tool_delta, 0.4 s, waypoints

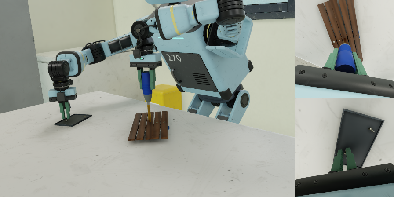R -393 426 1502, 0 100 0, 100 0 4, 10. L -25 283 1321, -1 100 0, -85 -1 52, 36. Base. Camera 453, -2 24 97, 100 8 0

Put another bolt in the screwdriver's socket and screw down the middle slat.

R500500500500500500501 L499500505500500500464 B500500500
